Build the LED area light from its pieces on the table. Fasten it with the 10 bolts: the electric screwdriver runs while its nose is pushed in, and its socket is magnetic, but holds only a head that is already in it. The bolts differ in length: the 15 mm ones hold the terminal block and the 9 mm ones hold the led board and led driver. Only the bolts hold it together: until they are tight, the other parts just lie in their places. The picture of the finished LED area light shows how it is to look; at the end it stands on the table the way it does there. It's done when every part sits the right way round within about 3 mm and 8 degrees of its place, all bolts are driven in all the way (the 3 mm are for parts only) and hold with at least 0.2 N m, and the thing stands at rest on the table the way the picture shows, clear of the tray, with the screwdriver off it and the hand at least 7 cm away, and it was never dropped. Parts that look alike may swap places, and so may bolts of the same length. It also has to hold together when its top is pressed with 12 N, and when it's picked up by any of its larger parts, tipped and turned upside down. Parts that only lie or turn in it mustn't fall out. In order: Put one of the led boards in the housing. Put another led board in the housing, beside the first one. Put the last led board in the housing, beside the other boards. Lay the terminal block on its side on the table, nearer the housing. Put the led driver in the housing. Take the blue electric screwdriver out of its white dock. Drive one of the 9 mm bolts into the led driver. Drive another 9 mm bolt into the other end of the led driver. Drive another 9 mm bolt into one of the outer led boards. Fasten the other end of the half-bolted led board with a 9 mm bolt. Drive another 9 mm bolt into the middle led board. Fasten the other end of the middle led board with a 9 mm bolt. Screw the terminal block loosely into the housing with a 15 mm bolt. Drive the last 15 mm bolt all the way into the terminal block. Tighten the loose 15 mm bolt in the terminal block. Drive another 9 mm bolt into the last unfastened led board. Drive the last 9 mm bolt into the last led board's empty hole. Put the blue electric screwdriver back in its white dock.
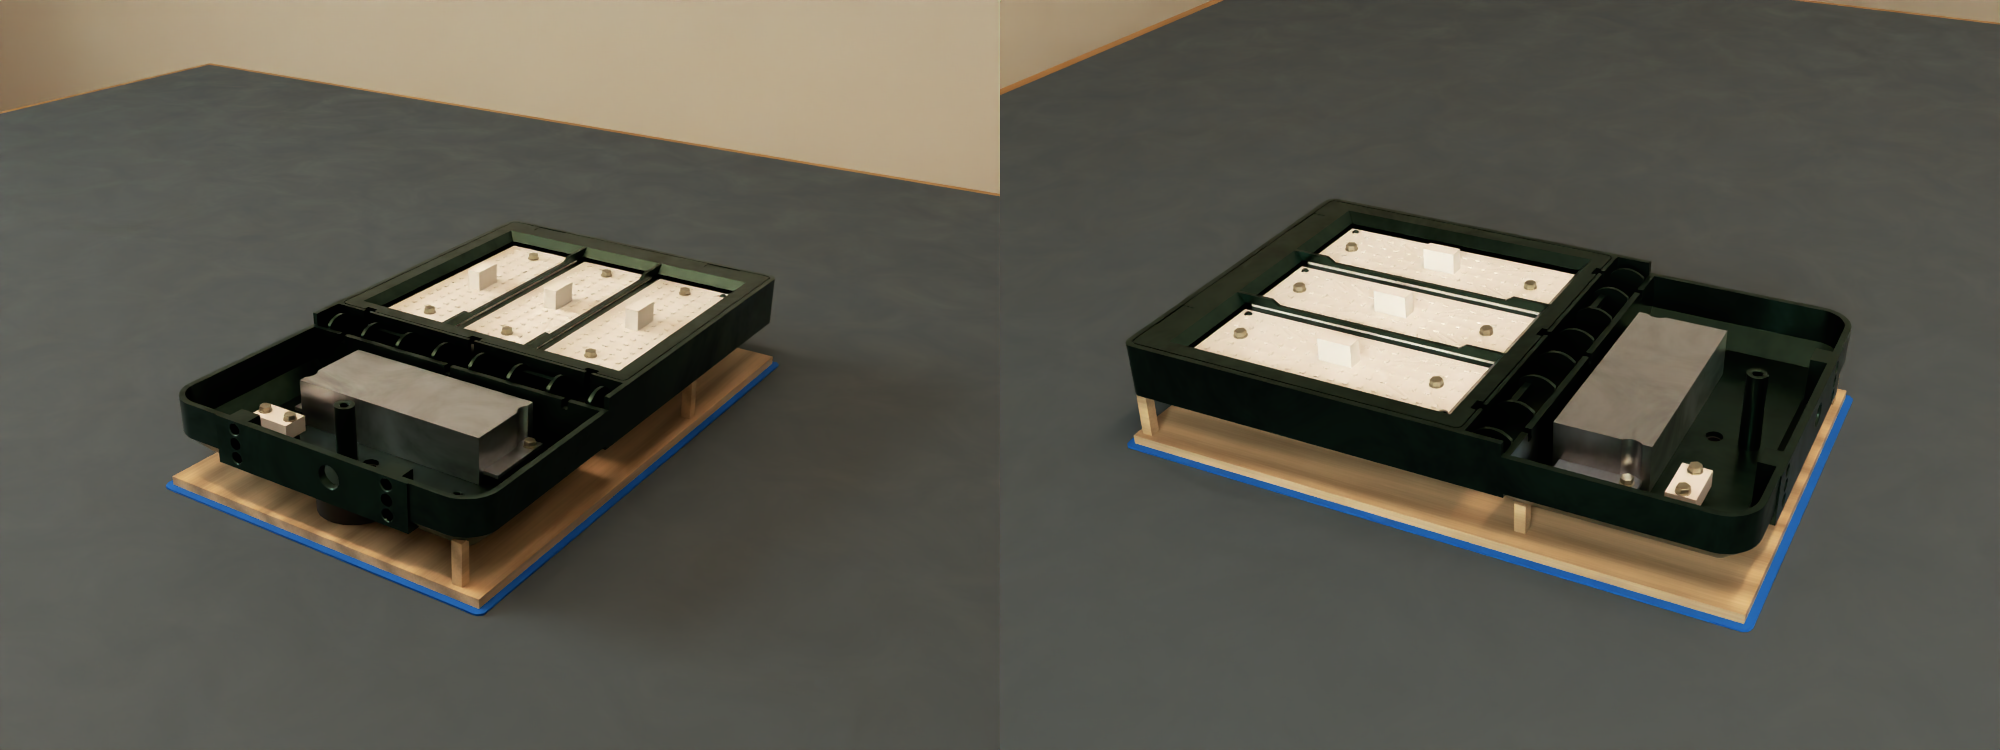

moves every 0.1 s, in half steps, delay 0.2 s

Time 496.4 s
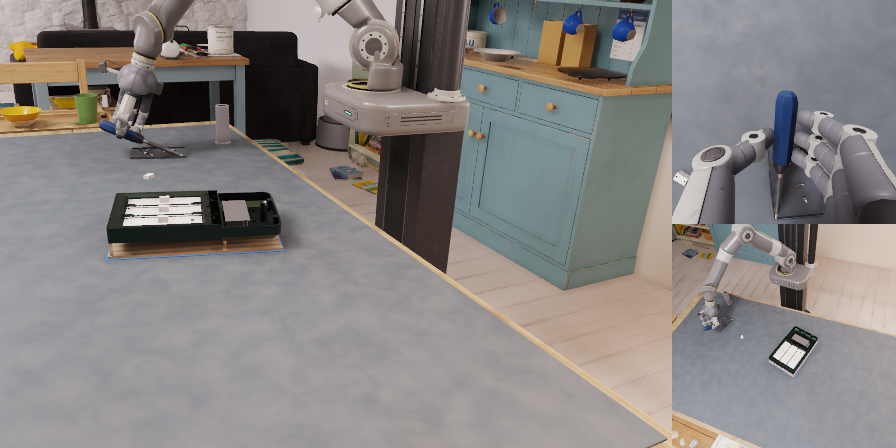C522 R364604662465593492491505599021t500477675i530522678m500521678r470520678e456472653

R510500499
R508500500
R508500500
R508502500
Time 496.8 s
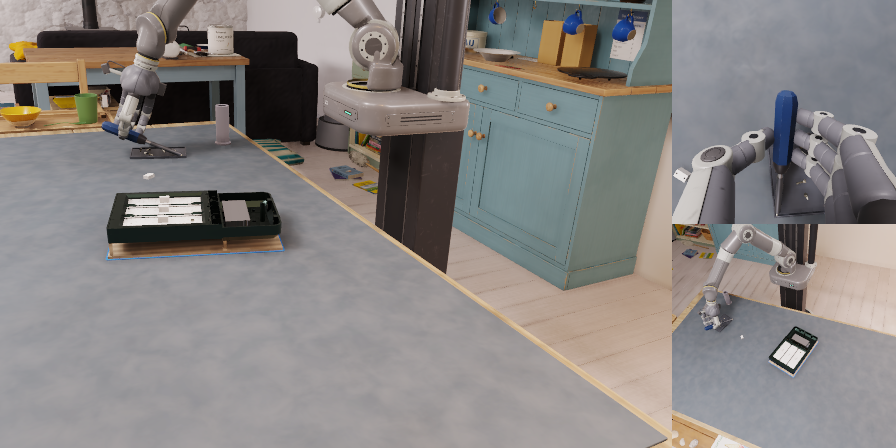C522 R365604662464593492491504599021t500477675i530522678m500521678r470520678e457471653

hold
hold
hold
hold
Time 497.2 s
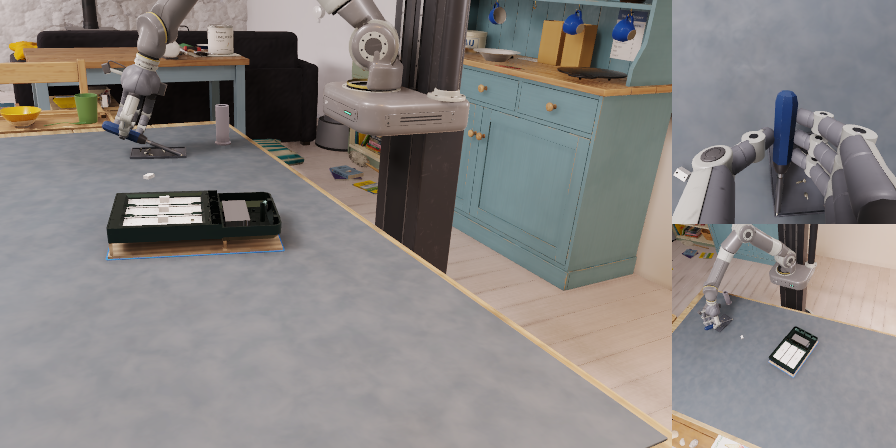C522 R365604662464593492490504599021t500477675i530522678m500521678r470520678e457471653

hold
hold
hold
hold
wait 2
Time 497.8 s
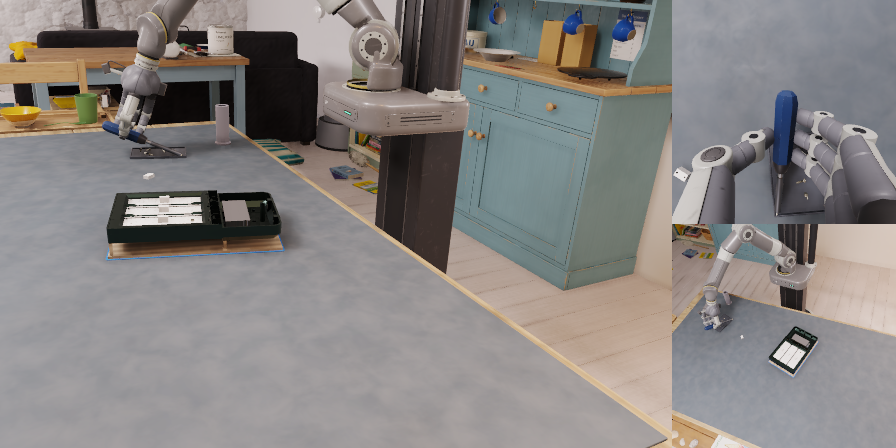C522 R365604662464593492490504599021t500477675i530522678m500521678r470520678e457471653

hold
hold
hold
hold
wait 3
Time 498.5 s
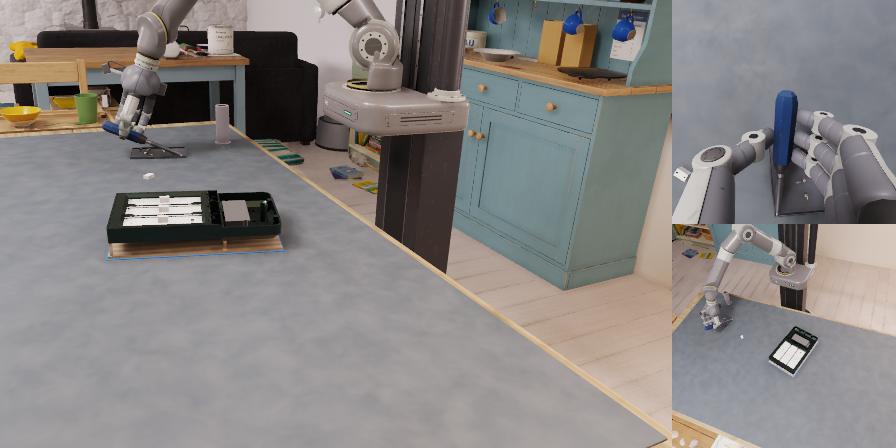C522 R365604662464593492490504599021t500477675i530522678m500521678r470520678e457471653

hold
hold
hold
hold
hold
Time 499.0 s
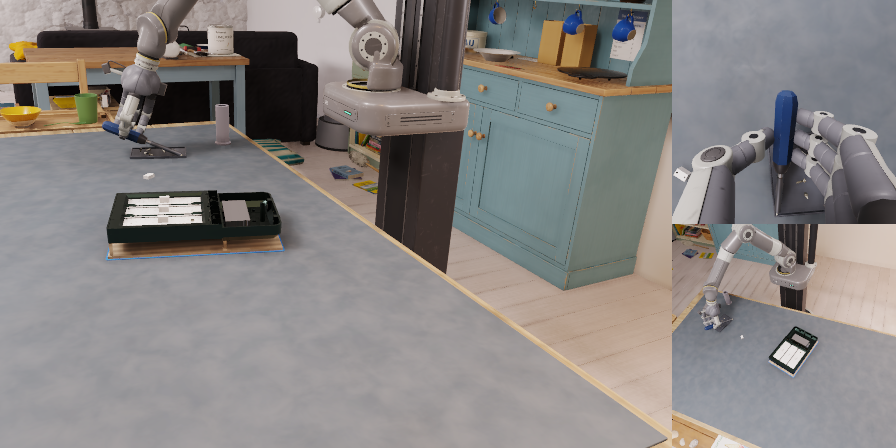C522 R365604662464593492490504599021t500477675i530522678m500521678r470520678e457471653

hold
hold
R506502500495498497500
R507502502489496497500
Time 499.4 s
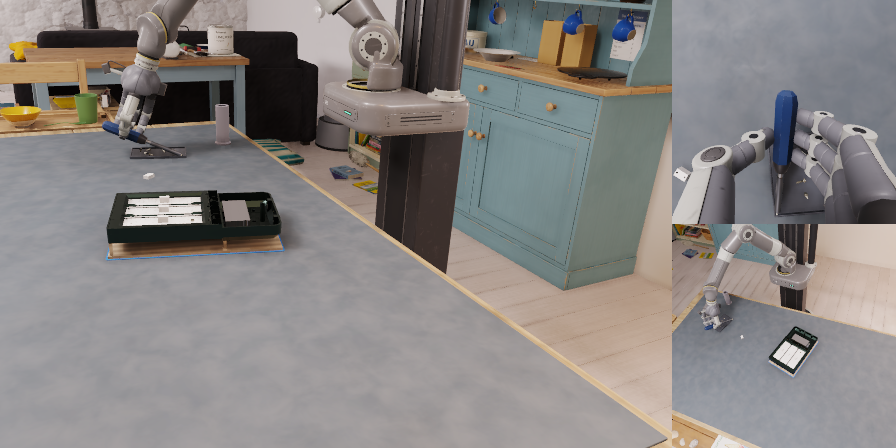C522 R365604662464593492490504599021t500477675i530522678m500521678r470520678e457471653

R506504505483496499500i500492498
R504504505481494499500
hold
R506500500502502499500
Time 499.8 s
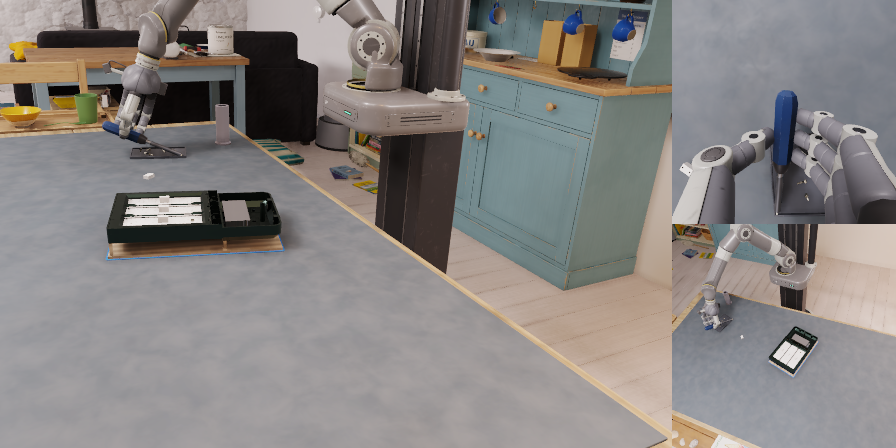C522 R365605662465592483487513598021t500477675i530522678m500521678r470520678e457472662

R507500496513506500500
R506500494518508499500i500491497
R505502496523508499500
R505502494523508499500
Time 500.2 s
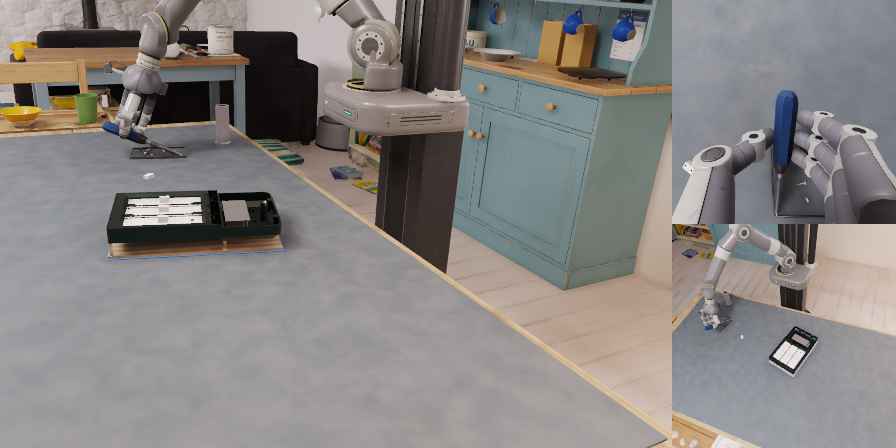C522 R365604662464593487489510599021t500477675i530522678m500521678r470520678e457471656

R506502494520508498500
R505502496516508499500
R506502498513506500500
hold
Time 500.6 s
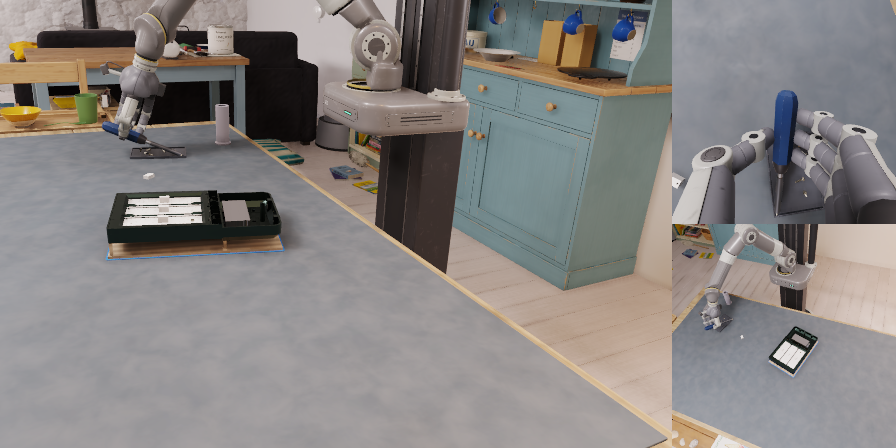C522 R365604662464593503494494600021t500477675i530522678m500521678r470520678e457471641

hold
hold
hold
hold
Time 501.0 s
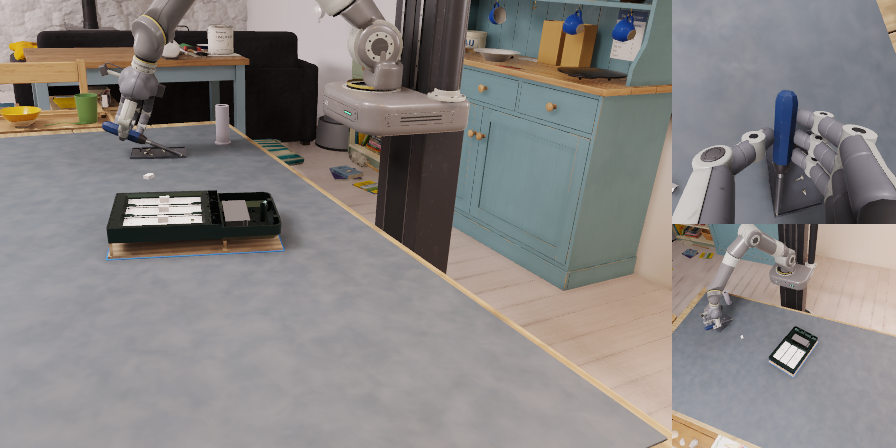C522 R365604662463593507496490599021t500477675i530522678m500521678r470520678e457471638

hold
hold
hold
hold
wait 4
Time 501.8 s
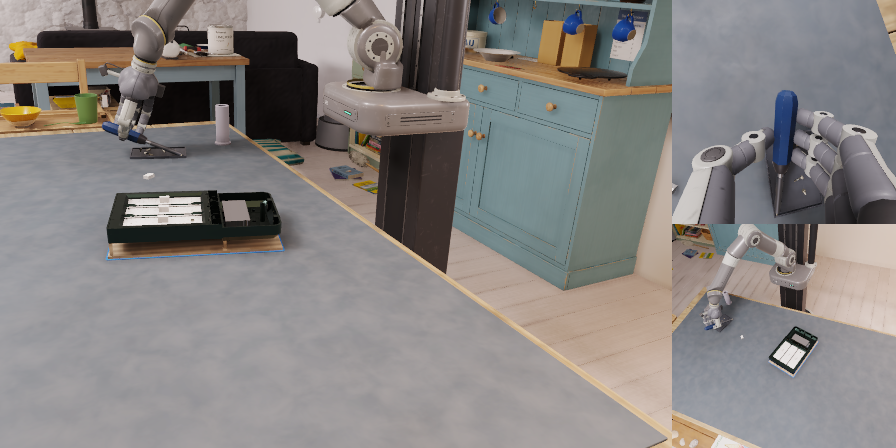C522 R365604662464593508496490599021t500477675i530522678m500521678r470520678e457471638

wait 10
R504500501
R502500501
R500500500498500499500
R496500501493498498500
R491498505485496498500
R489494503481494499500
R491494505482494501500e501502571
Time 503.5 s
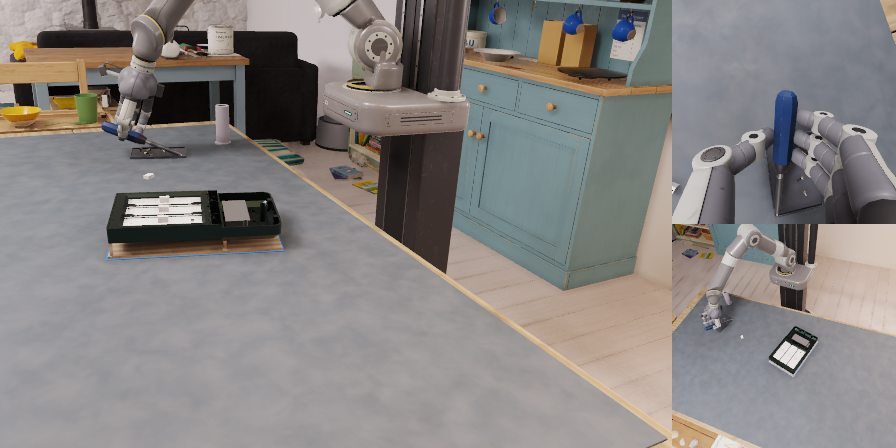C522 R365604661465593504494494600021t500477675i530522678m500521678r470520678e456472644

R494496502487496500500
R499496502494498500500
hold
R500498500
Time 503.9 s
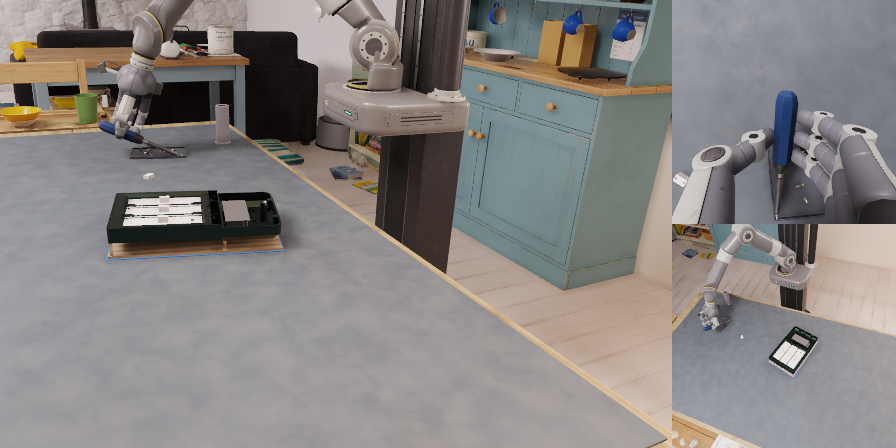C522 R363604662465593492491505599021t500477675i530522678m500521678r470520678e456472653

hold
hold
hold
hold
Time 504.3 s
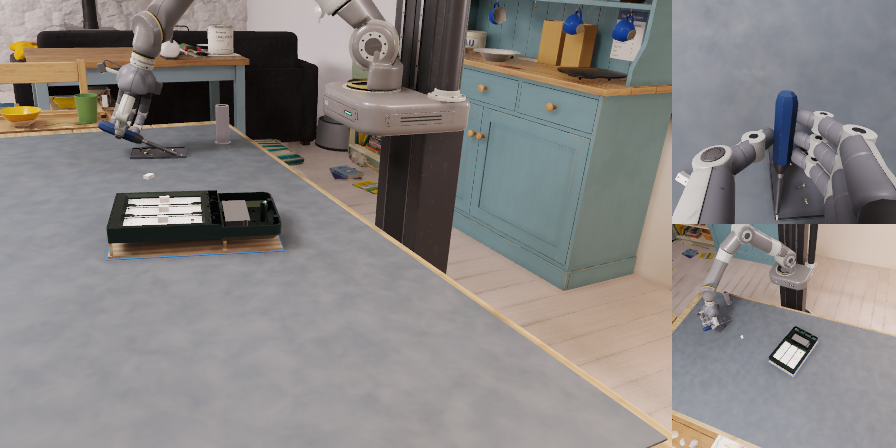C522 R363604662465593492491505599021t500477675i530522678m500521678r470520678e456472654

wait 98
R496490499
R487476498
R470470492500496500500
R454474485500490500500
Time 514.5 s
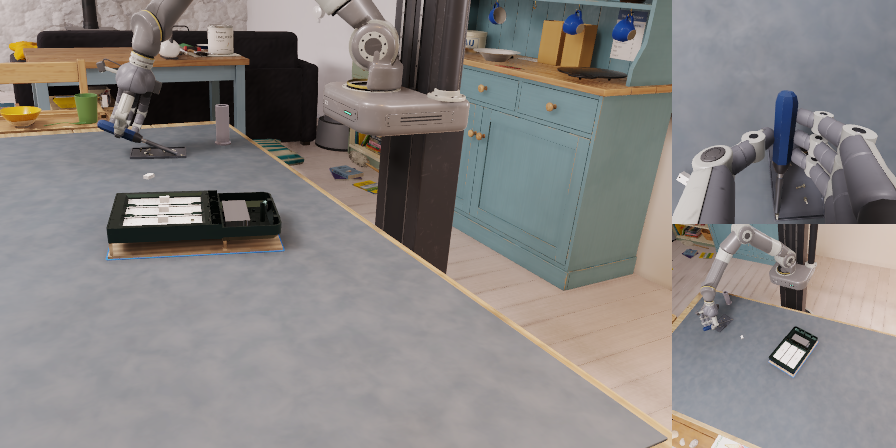C522 R361602662465593492491505599021t500477675i530522678m500521678r470520678e456472653

R442486480500488500500
R437496479500486500500
R444502481501488502500
R456506486501492502500
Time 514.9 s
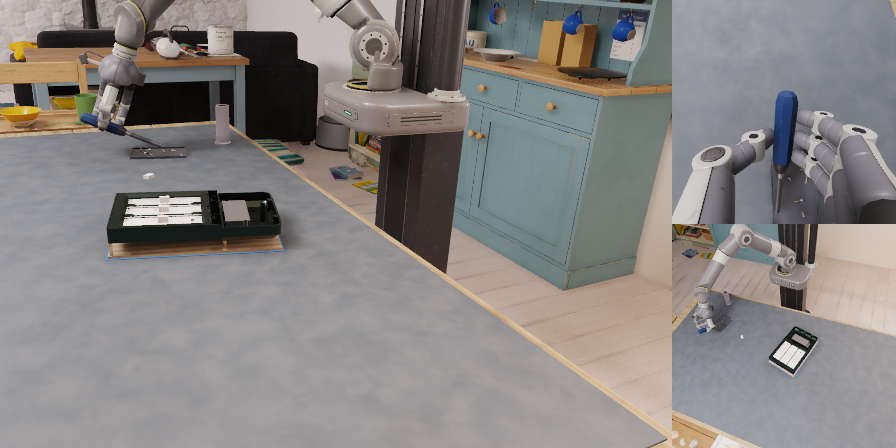C522 R349598658466593489482505598021t500477675i530522678m500521678r470520678e450478652

R472508490501494502500
R486510494500496500500
R496510499
R500510500
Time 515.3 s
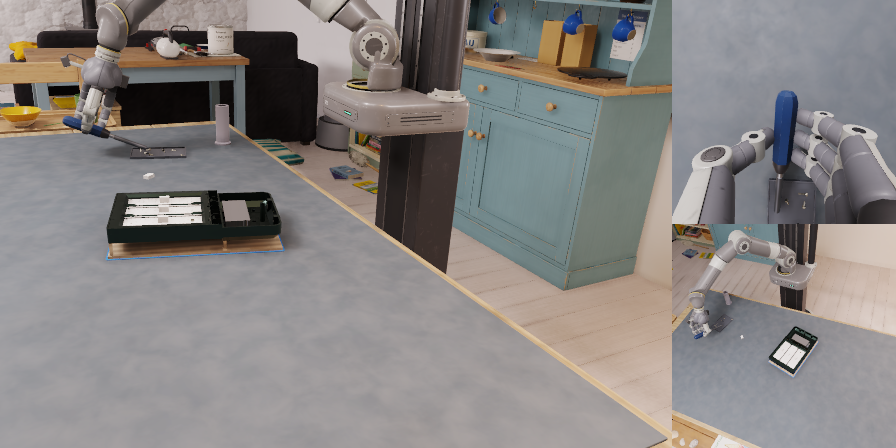C522 R342601655466593487477505597021t500477675i530522678m500521678r470520678e446484651

R502508501501500502500
R504510501
R502508501
hold
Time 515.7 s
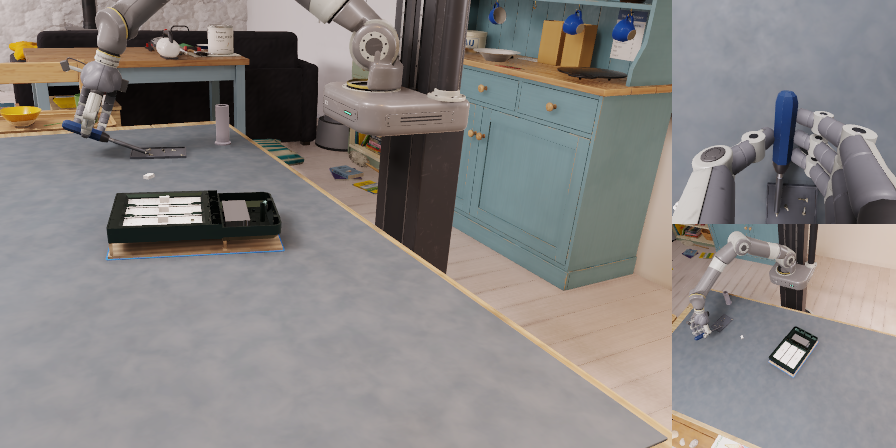C522 R342603655466593487477505597021t500477675i530522678m500521678r470520678e445484652

hold
R502498499
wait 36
R504500501
R509502501
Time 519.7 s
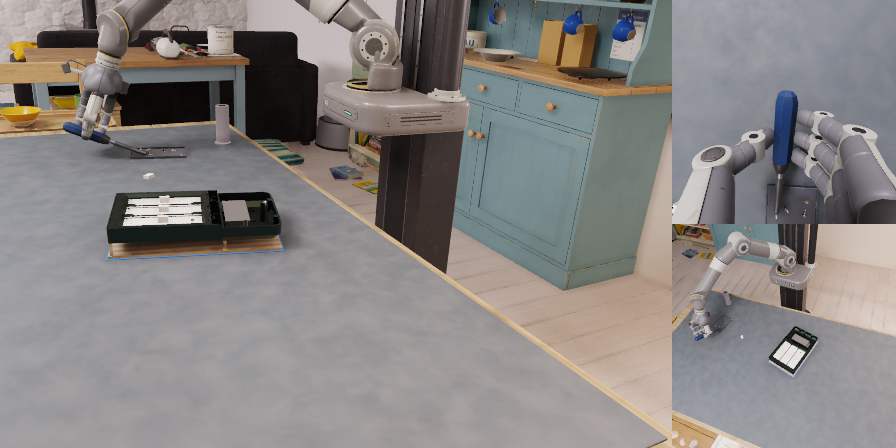C522 R342604656466593487477505597021t500477675i530522678m500521678r470520678e445485652

R511502503498500499500
R513500502
R518500505500500500500
R520498504
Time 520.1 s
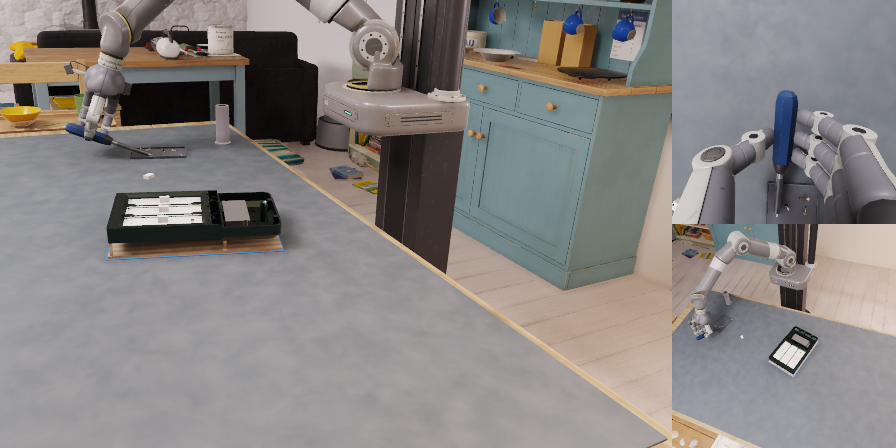C522 R345605656466593486477506597021t500477675i530522678m500521678r470520677e446484653

R518498505i500491497
R518500505
R518498505
R518496503
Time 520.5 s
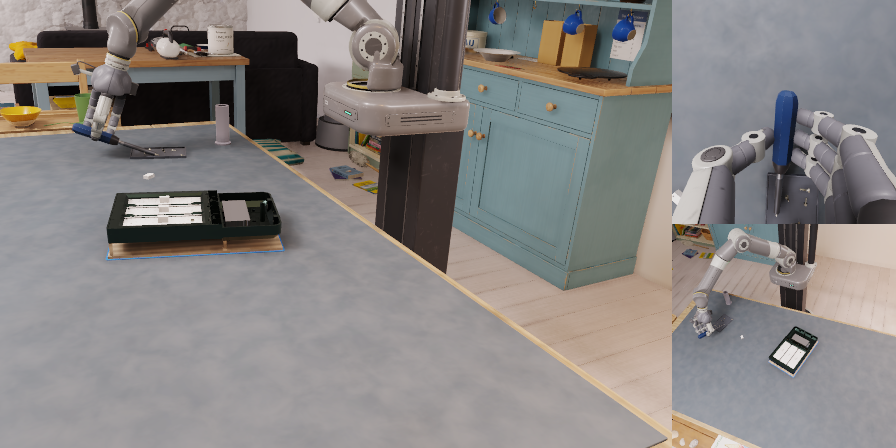C522 R349605657466593487477505597021t500477675i530522678m500521678r470520677e448481654

R520498504
R520500504
R518498505
R518498503
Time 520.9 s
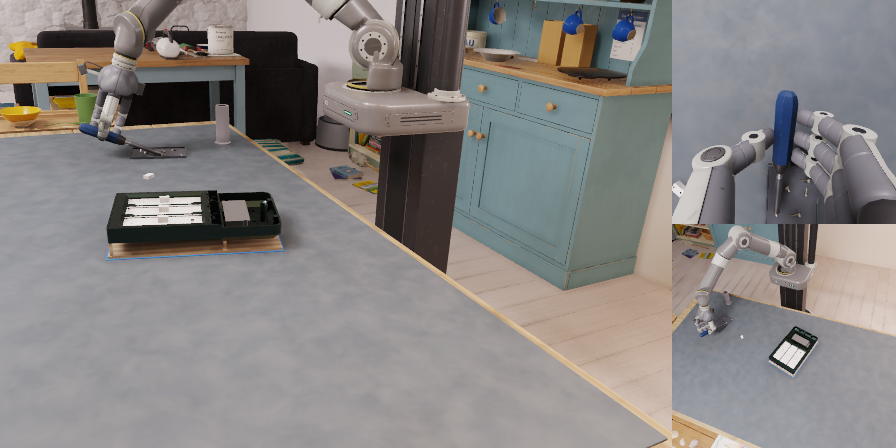C522 R353605658466593487477505597021t500477675i530522678m500521678r470520677e450478655

R520500502
R518498505
R519498507
R519498507
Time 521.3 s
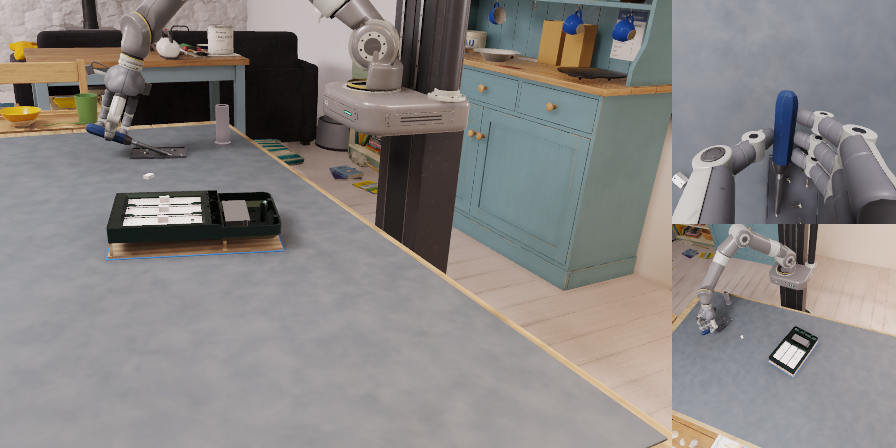C522 R357605659466593487476505597021t500477675i530522678m500521678r470520677e452476656

R520498504
R520498502
R518498503
R516498504
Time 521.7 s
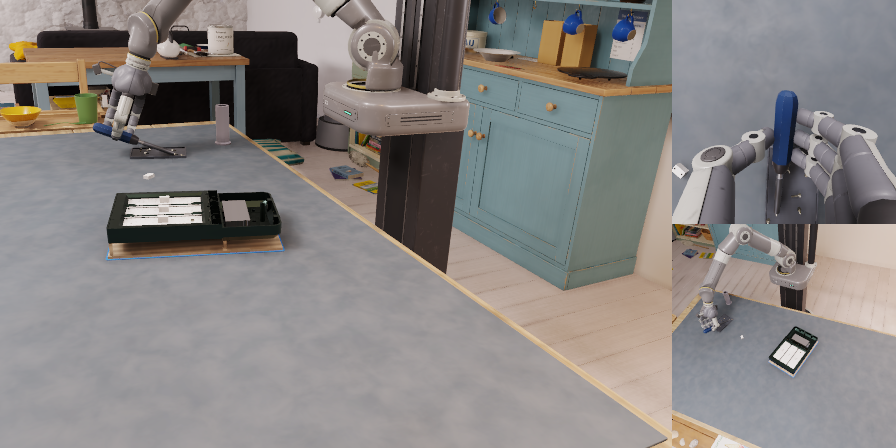C522 R361605660466593487477505597021t500477675i530522678m500521678r470520677e455474657

R516500504
R513500502
R511498501
R509498501
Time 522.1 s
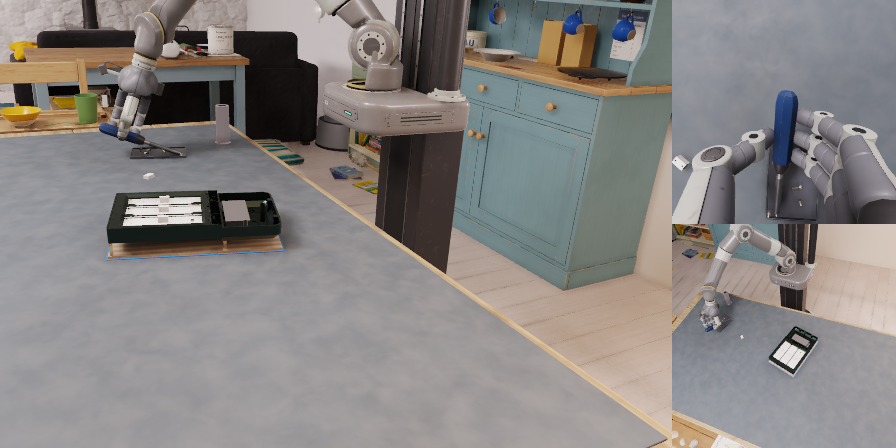C522 R365605661466593487477505597021t500477675i530522678m500521678r470520677e456472658

hold
hold
hold
hold
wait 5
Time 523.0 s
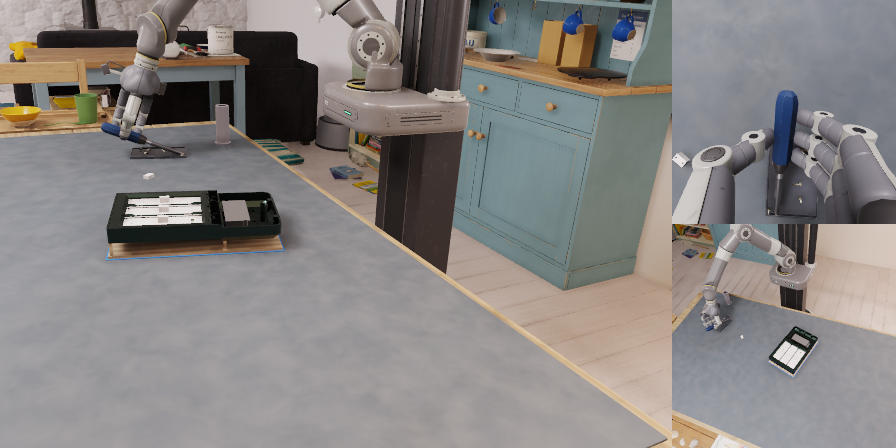C522 R365604661466593487477505597021t500477675i530522678m500521678r470520677e457472658

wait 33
Ri500490497
hold
hold
hold
hold
hold
hold
hold
hold
hold
hold
hold
hold
hold
hold
hold
hold
hold
hold
hold
hold
hold
hold
hold
hold
hold
hold
hold
R502498499
R495484497
R490472488499496498500
R494468460494486495500
R504470432491478492500
R508470416489472493500
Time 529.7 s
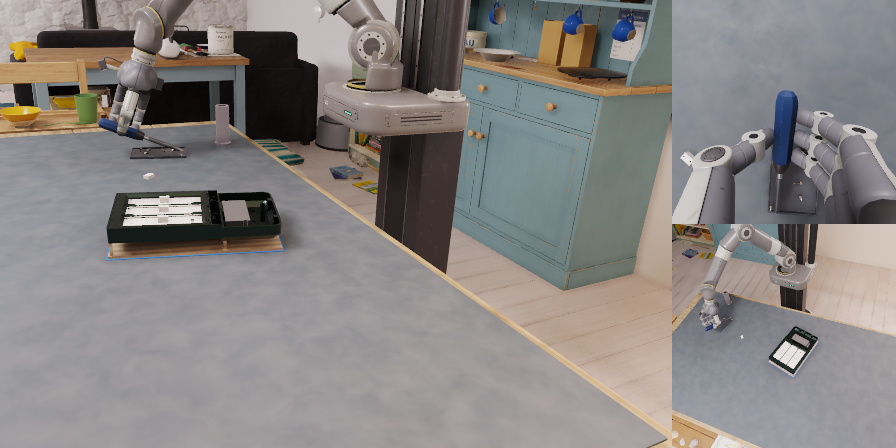C522 R364600657468593483472508596021t500477675i530522678m500521678r470520677e458471657

R511468407488468493500e502498506
R513468406486468494500
R515470405486468494500
R519472404484468495500
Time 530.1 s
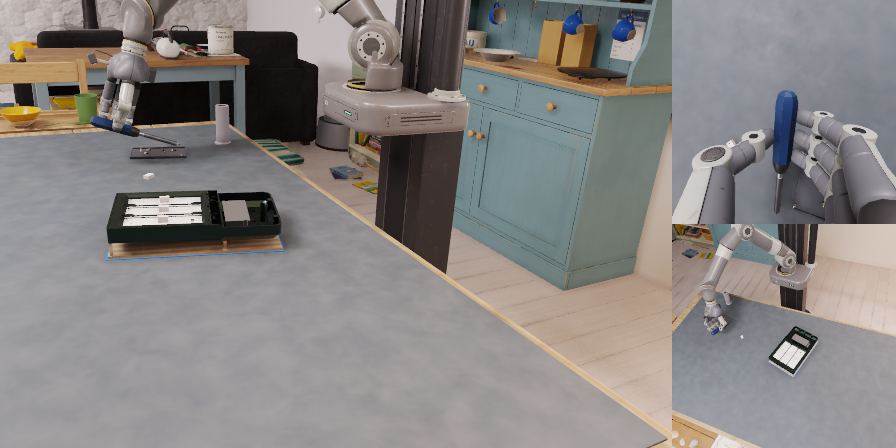C522 R367593637478593469452517586021t500477675i530522678m500521678r470520677e459470657

R520474406482468495500t500517493
R522474408482468497500
R523474403480468498500
R523476403479470498500
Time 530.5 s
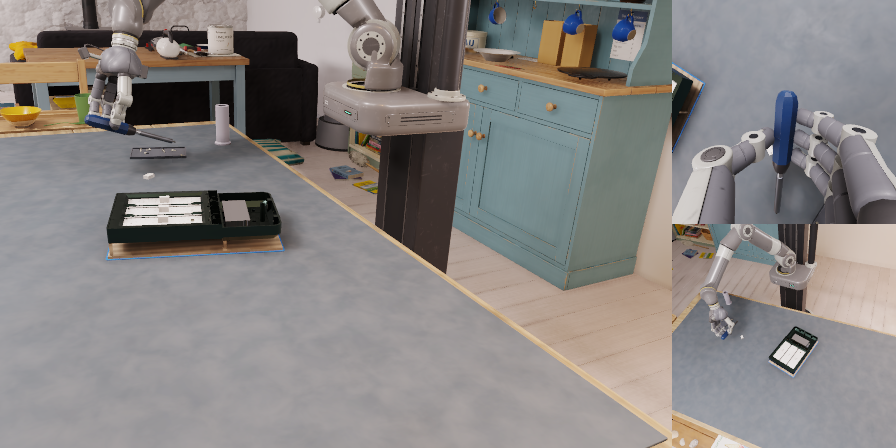C522 R371588616491589455433528569021t500477675i530522678m500521678r470520677e457471656

R522476408479470500500
R525472409477470501500
R529472410477470501500
R529470410476472503500
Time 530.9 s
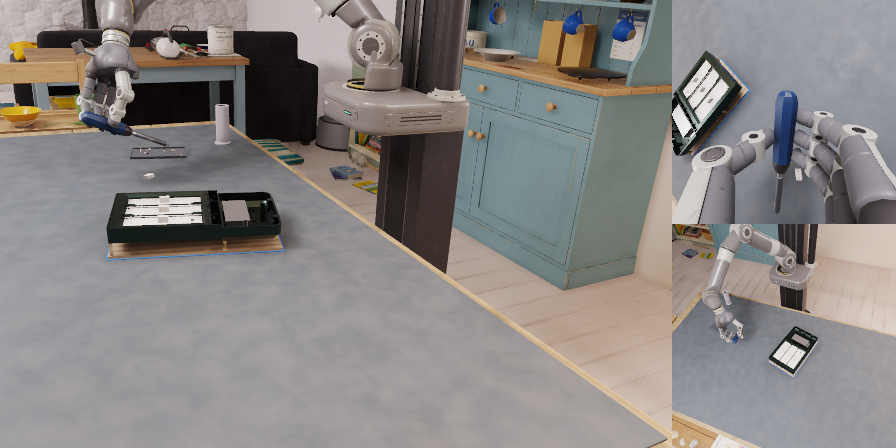C522 R377582594504580440419538546021t500477675i530522678m500521678r470520677e454474656

R530470407474472504500e480524510
R531472409472472504500
R530476412470474505500
R532476413471474507500
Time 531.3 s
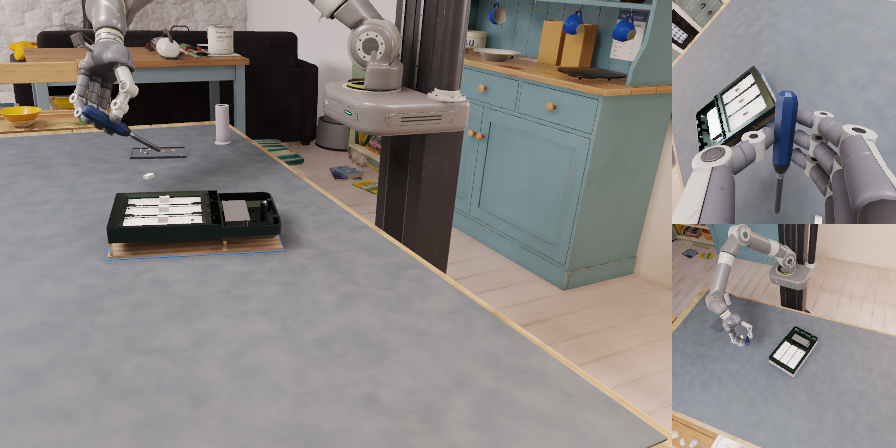C522 R383576574516568429411541519021t500477675i530522678m500521678r470520677e450479657

R533476417471476507500
R532474421471478507500
R532474426471480507500
R532476427469480507500
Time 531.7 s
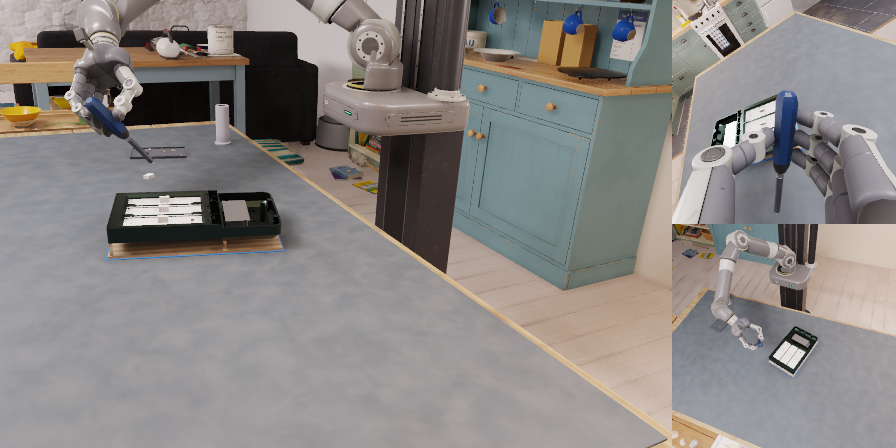C522 R391571554528552419408538493021t500477675i530522678m500521678r470520677e445486657

R531476430469482509500
R530480434469484509500
R531484436467484508500
R530490441467486508500
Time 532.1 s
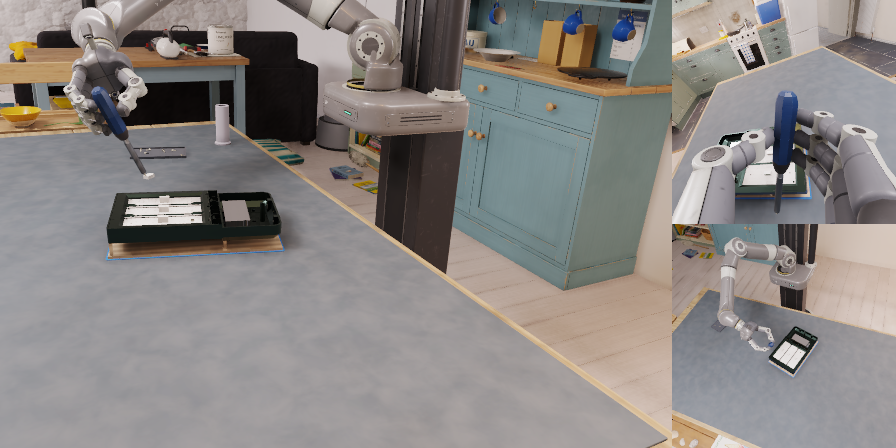C522 R398566538537535414408527472021t500477675i530522678m500521678r470520677e439495656

R529494443467490510500
R529496445467490510500
R526502448469490507500
R522506456471494507500
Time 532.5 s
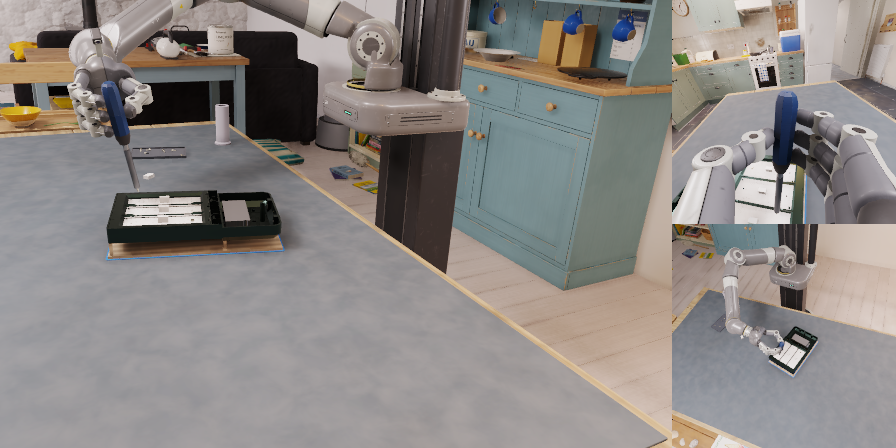C522 R404564525544516412410512458021t500477675i530522678m500521678r470520677e433509654

R519506465475496508500
R514504477483496505500
R508506485488498502500
R504512493
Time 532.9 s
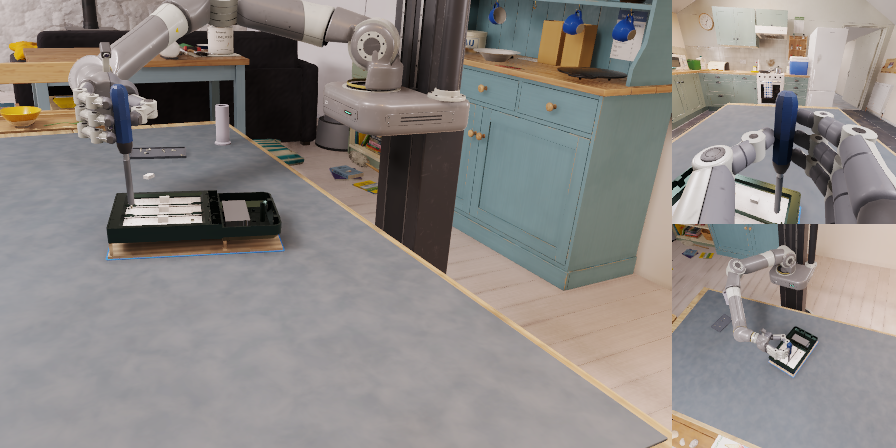C522 R409565516548502412412499452021t500477675i530522678m500521678r470520677e429522651

R503514497498500501500
R501508498
R500502500
hold
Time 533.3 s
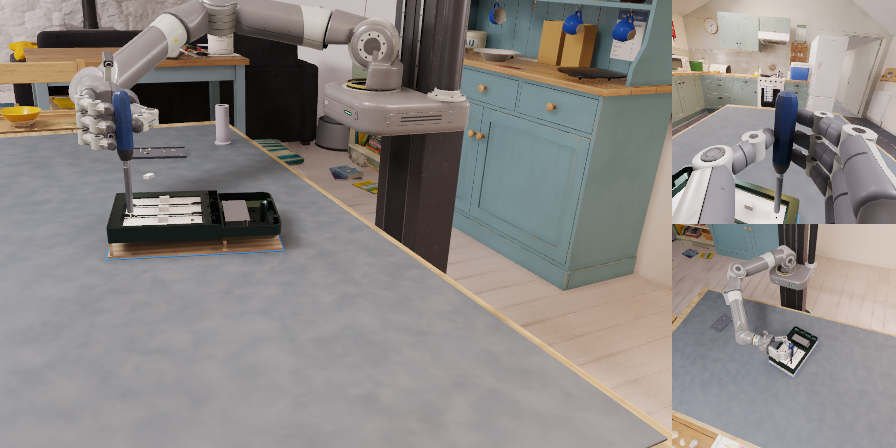C522 R409568515548500412412497452021t500477675i530522678m500521678r470520677e429525651

hold
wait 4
Ri500490496
hold
hold
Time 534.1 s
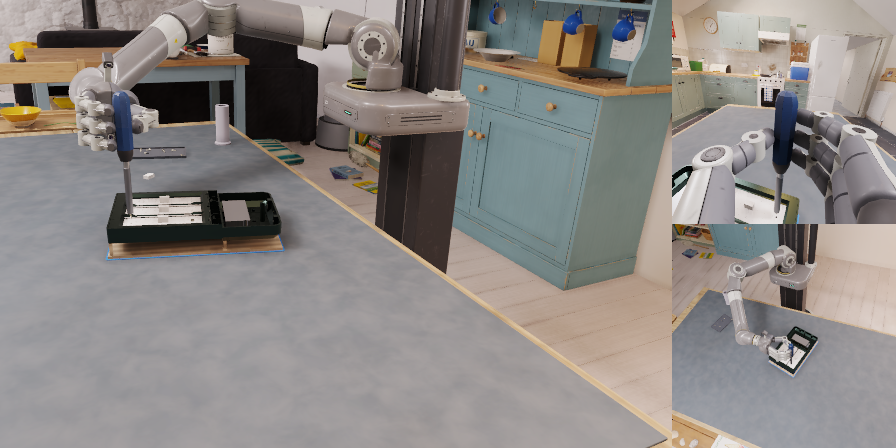C522 R409568515548500412412497452021t500477675i530522678m500521678r470520677e429525651

hold
hold
hold
hold
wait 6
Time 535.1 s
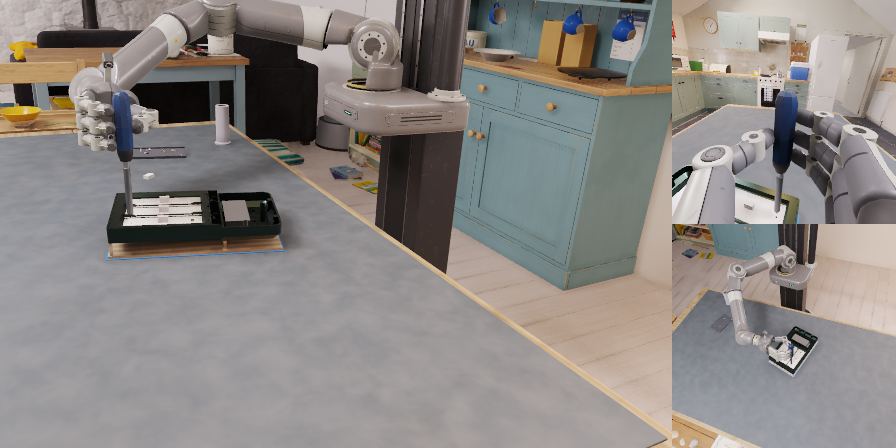C522 R409568515548500412412497452021t500477675i530522677m500521677r470520677e429525651

hold
Ri500491497
hold
hold
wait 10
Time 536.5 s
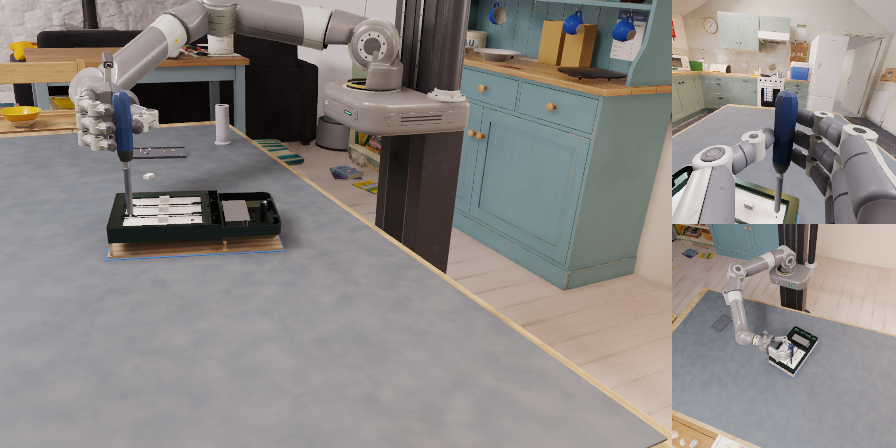C522 R409568515548500412412497452021t500477675i530522677m500521677r470520677e429525651

hold
hold
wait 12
R500502500
R501506502
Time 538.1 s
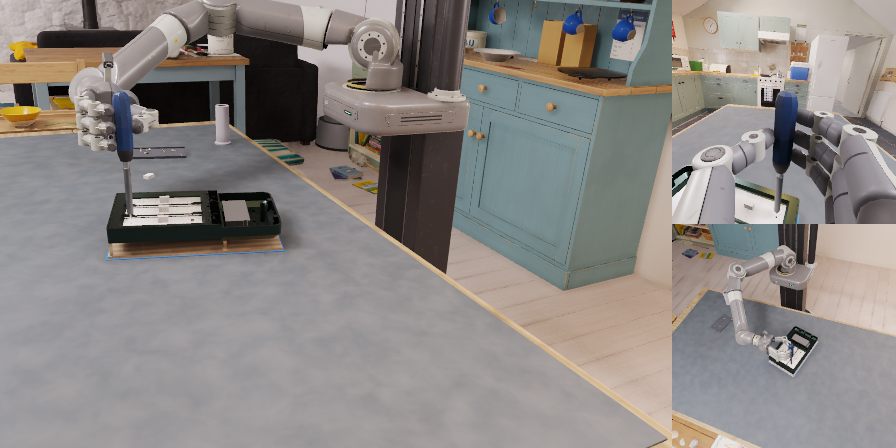C522 R409568515548500412412497452021t500477675i530522677m500521677r470520677e429525651

R501508502
R501508502
R500506500
R500502500t500518493
